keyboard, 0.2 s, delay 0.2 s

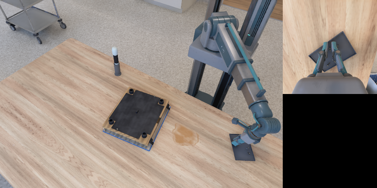R 471 1002 532, -23 95 18, 60 -1 80, 10. Base. Camera 1032, -1 76 65, 100 2 0

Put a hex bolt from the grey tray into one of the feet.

> f2
